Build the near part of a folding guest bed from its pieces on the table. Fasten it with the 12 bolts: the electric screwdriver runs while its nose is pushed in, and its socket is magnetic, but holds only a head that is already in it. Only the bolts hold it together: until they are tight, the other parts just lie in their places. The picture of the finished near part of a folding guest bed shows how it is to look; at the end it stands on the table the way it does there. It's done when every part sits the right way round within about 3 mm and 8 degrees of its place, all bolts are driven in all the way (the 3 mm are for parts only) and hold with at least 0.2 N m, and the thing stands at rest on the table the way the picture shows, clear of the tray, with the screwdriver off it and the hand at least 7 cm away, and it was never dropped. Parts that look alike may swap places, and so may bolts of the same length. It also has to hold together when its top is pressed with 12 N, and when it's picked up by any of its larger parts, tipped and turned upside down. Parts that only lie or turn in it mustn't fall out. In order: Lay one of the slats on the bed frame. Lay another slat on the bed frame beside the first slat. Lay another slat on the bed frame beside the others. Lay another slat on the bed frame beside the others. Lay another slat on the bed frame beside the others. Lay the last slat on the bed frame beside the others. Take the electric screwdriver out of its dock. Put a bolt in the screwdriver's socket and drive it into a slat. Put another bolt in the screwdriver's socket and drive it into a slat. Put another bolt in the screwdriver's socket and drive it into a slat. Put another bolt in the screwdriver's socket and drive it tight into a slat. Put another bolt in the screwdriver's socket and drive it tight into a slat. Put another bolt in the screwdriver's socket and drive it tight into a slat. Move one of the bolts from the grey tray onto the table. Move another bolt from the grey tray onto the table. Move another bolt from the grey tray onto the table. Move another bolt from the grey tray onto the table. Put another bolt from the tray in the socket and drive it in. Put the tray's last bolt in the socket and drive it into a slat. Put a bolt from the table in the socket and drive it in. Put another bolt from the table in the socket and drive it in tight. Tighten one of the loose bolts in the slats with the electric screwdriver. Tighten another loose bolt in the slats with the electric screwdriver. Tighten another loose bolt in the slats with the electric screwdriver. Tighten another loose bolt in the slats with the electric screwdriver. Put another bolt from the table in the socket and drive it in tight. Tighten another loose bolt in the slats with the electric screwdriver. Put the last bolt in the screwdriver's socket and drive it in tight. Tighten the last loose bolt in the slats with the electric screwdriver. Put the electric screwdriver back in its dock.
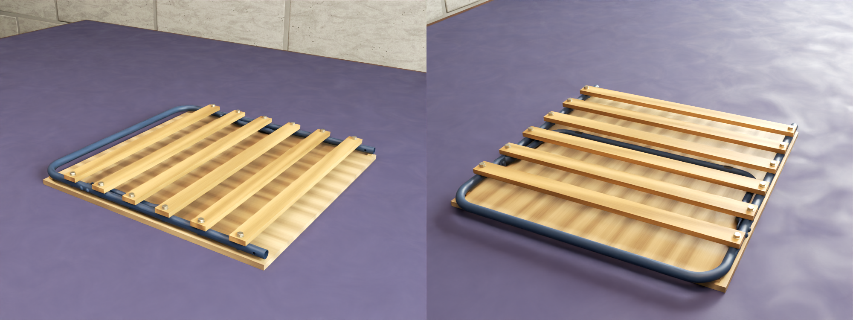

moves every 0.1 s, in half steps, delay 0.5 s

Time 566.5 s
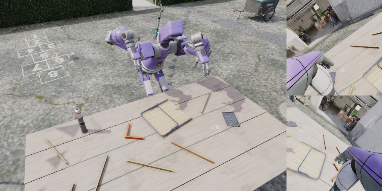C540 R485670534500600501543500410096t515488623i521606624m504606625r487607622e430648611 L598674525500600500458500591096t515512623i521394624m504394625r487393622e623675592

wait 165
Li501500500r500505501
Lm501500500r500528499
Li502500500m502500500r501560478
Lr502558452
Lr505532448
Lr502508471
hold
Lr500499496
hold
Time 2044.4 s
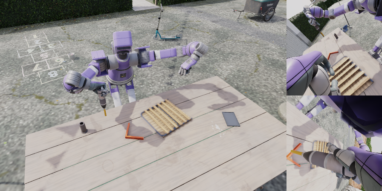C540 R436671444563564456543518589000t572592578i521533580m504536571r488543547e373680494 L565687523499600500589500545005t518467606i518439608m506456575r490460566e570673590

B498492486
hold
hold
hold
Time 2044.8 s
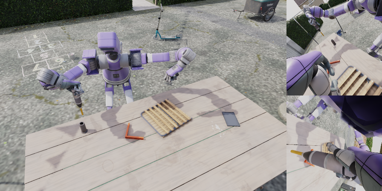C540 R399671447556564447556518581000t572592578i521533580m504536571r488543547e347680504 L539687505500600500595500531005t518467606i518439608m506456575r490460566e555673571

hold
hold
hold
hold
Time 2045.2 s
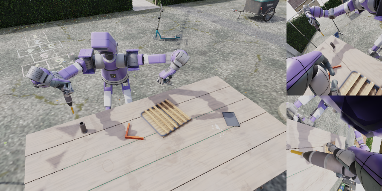C540 R391671448554564445558518579000t572592578i521533580m504536571r488543547e342680507 L532687502500600500596500527005t518467606i518439608m506456575r490460566e552673569

hold
hold
R499498503
R500498500
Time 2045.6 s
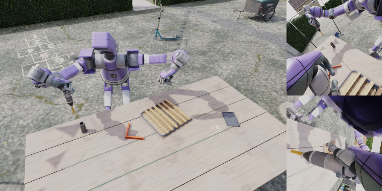C540 R391671448554564445558518579000t572592578i521533580m504536571r488543547e342680507 L533687502499600500596500528005t518467606i518439608m506456575r490460566e552673569

R500498500
hold
hold
hold
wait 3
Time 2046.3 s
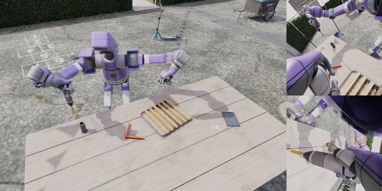C540 R391671448554564445558518579000t572592578i521533580m504536571r488543547e342680507 L533687502499600500596500528005t518467606i518439608m506456575r490460566e552673569

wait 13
R502506504
R504528509
R510552515
R512572521
R513578523
R511578519
R510570515e478544524
R507554510
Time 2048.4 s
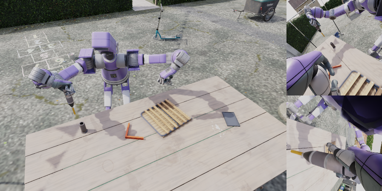C540 R392677450554564445558519579000t572592578i521533580m504536571r488543547e340686508 L533687502499600500596501528005t518467606i518439608m506456575r490460566e552673569

R503540507
R502526504
R501514502
R499506503
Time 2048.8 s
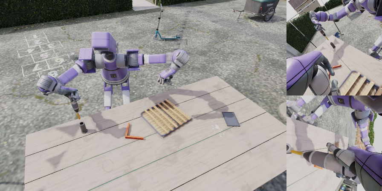C540 R395693453554564445559519579000t572592578i521533580m504536571r488543547e334698513 L533687502499600500596501528005t518467606i518439608m506456575r490460566e552673569

hold
hold
hold
R500498500
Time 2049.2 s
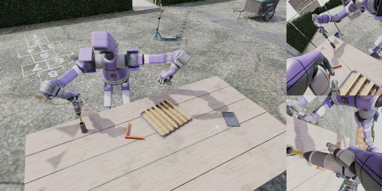C540 R395700454554564445558518579000t572592578i521533580m504536571r488543547e333701515 L533687502499600500596500528005t518467606i518439608m506456575r490460566e552673569

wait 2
R500502500501500502500
R500506500
R501510502
R499510503
R498510501
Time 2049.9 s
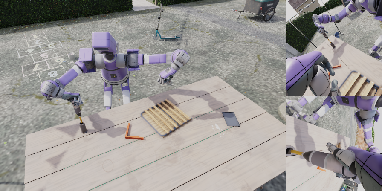C540 R395701454554564445558518579000t572592578i521533580m504536571r488543547e333702515 L533687502499600500596500528005t518467606i518439608m506456575r490460566e552673569

R500510500
R500510500
R501510502
R499510503
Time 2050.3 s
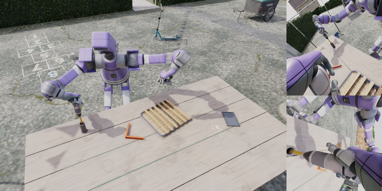C540 R395703454554564445558518579000t572592578i521533580m504536571r488543547e333703516 L533687502499600500596500528005t518467606i518439608m506456575r490460566e552673569

R498510501
R498508501
R500508500
R500510500
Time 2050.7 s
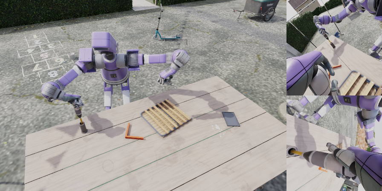C540 R395705454554564445558518579000t572592578i521533580m504536571r488543547e332704516 L533687502499600500596500528005t518467606i518439608m506456575r490460566e552673569

R501510502
R499510503
R499510503
R498510501
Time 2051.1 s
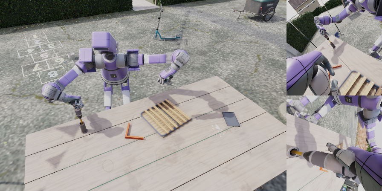C540 R395707454554564445558518579000t572592578i521533580m504536571r488543547e332705517 L533687502499600500596500528005t518467606i518439608m506456575r490460566e552673569

R500510500
R500510500
R501510502
R501510502
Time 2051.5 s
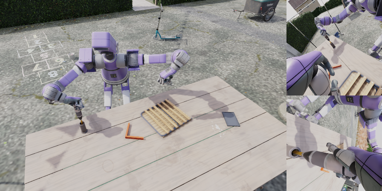C540 R395710454554564445558518579000t572592578i521533580m504536571r488543547e332707518 L533687502499600500596500528005t518467606i518439608m506456575r490460566e552673569

R500510500
R498510501
R499510503
R499510503
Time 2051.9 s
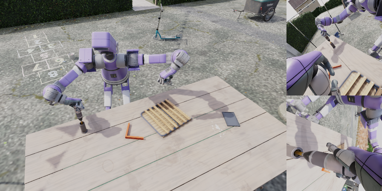C540 R395713454554564445558518579000t572592578i521533580m504536571r488543547e332708518 L533687502499600500596500528005t518467606i518439608m506456575r490460566e552673569

R500508500e496498502
R500508500
R500508500501500502500
R501510502
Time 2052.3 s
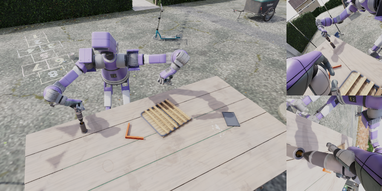C540 R395715454554564445558518579000t572592578i521533580m504536571r488543547e331709519 L533687502499600500596500528005t518467606i518439608m506456575r490460566e552673569

R501510502
R499510503
R498510501
R500510500
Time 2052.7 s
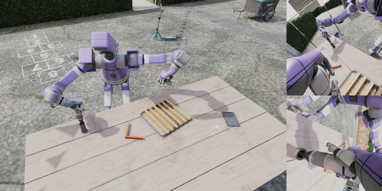C540 R395718454554564445558519579000t572592578i521533580m504536571r488543547e331709520 L533687502499600500596500528005t518467606i518439608m506456575r490460566e552673569

R500510500
R500508500
R500498500
hold
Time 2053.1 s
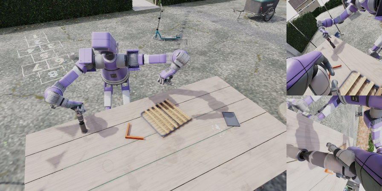C540 R395720454554564445558519579000t572592578i521533580m504536571r488543547e331710520 L533687502499600500596500528005t518467606i518439608m506456575r490460566e552673569

hold
hold
hold
hold
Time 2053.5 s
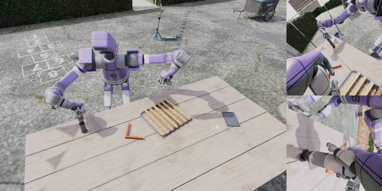C540 R395721454553565446558519579000t572592578i521533580m504536571r488543547e331711520 L533687502499600500596500528005t518467606i518439608m506456575r490460566e552673569

R500500500500500500500t494503501m501501493r499502497
Ri501500495m501502496r500501500
Ri501508493m501506501r500500509
Rt495502501i501519502m501516512r500505527
Ri501520501m500518513r500508529
Rt494502501i502517499m500516511r500510522
Rt495502501i503512493m500509503r500504507
Rt496502502i502519502m501509511r500509515
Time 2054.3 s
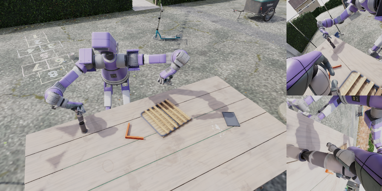C540 R395721454554564445558519579000t572592578i521534580m504536571r488542547e331711520 L533687502499600500596500528005t518467606i518439608m506456575r490460566e552673569

Ri500520501m500506511r500506512
Rt493503501i500516498m500503506r500504506
Rt494503500i500508496m500502503r500504504
Rt497501500i500512504m500510508r500510509
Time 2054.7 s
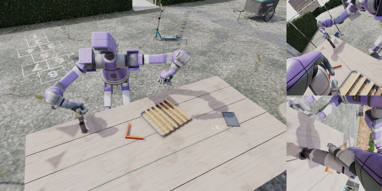C540 R396720453554563444558520579000t568594579i521547587m505556585r488550578e331711520 L533687502499600500596500528005t518467606i518439608m506456575r490460566e552673569

Rt500500499i501504507
Rt502499499i501498506m500508507r499509507
Ri501494504m500502503r500503502
Ri501505507m500511506r499512506
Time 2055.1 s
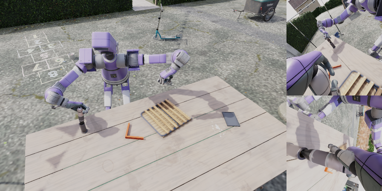C540 R396721454554564445558519579000t564596581i521568590m505562595r488555589e331711520 L533687502499600500596501528005t518467606i518439608m506456575r490460566e552673569

Rt501500500m500511506r499511506
Ri501508505
hold
hold
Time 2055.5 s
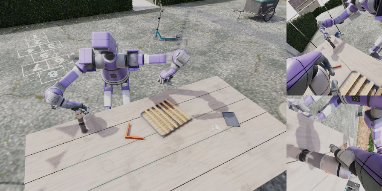C540 R395721454554564445558519579000t563596580i522572596m505573605r487567599e331711520 L533687502499600500596500528005t518467606i518439608m506456575r490460566e552673569

hold
hold
hold
hold
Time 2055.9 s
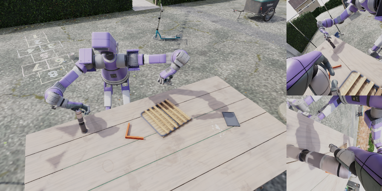C540 R395721454554564446558519579000t564596580i523579604m505583611r486578605e331711520 L533687502499600500596500528005t518467606i518439608m506456575r490460566e552673569

Ri500502502m500501500
Rt498502499i500516507m500508504r500503502
Rt495505497i501538507m500530510r499519508
Rt494506496i503552494m500550503r498539509
Rt495505496i503541488m500552490r497552496
Rt495504497i502523486m500534485r498540488
Ri501509492m500518487r499522486
Rm500508493r499509492
Rm500504496r499506495
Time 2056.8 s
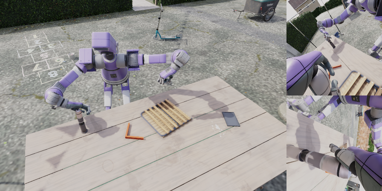C540 R395721454554564446558519579000t561599578i524609614m505605620r486591612e331711520 L533687502499600500596500528005t518467606i518439608m506456575r490460566e552673569

Rt500500501
R497500504r500502498
R491498509
R484496517
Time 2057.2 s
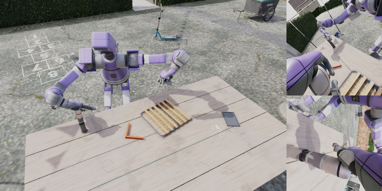C540 R395721454554564446558519579028t556604574i527643598m505651604r483639602e331711520 L533687502499600500596500528005t518467606i518439608m506456575r490460566e552673569

R476492525t500500499
R472492529
R467492533
R459490539
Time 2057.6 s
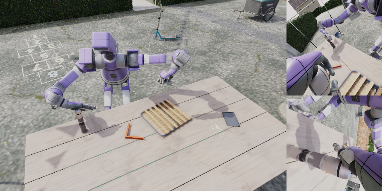C540 R395721455554565446558519579030t556604575i527643597m505653602r482644598e330711521 L533687502499600500596500528005t518467606i518439608m506456575r490460566e552673569

R450486548
R441484557
R440484560
R442484559e449460571
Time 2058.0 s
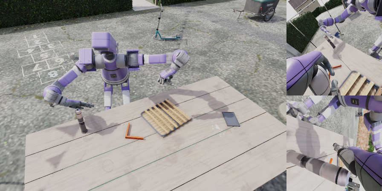C540 R390719460553564445558519579030t555604574i527643597m505653602r482645598e324710527 L533687502499600500596501528005t518467606i518439608m506456575r490460566e552673569

R447484552
R461486539
R481494520
hold
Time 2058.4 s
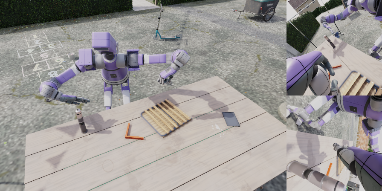C540 R379716471553564445558519579030t556604574i527643597m505654602r482645598e314706539 L533687502499600500596501528005t518467606i518439608m506456575r490460566e552673569

hold
hold
hold
hold
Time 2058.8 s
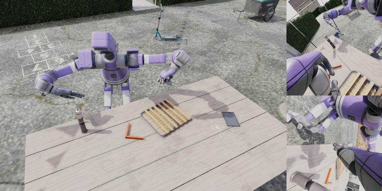C540 R369713481553564445558519579030t556604574i527643597m505654602r482645598e307699550 L533687502499600500596501528005t518467606i518439608m506456575r490460566e552673569

hold
hold
hold
hold
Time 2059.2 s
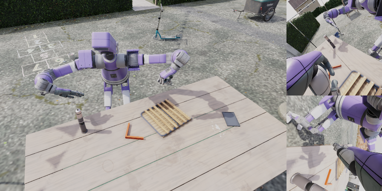C540 R369713481554564446558519579030t556604574i527643597m505654602r482645598e307699550 L533687502499600500596500528005t518467606i518439608m506456575r490460566e552673569

hold
hold
hold
hold
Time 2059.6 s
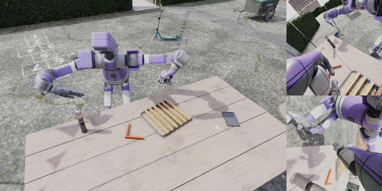C540 R369713481554565446558519579030t556604574i527643597m505654602r482645598e308699550 L533687502499600500596500528005t518467606i518439608m506456575r490460566e552673569

hold
hold
hold
hold
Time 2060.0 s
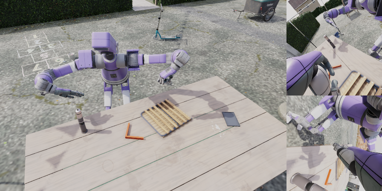C540 R369713481554565446558519579030t556604574i527643597m505654602r482645598e308699550 L533687502499600500596500528005t518467606i518439608m506456575r490460566e552673569

done
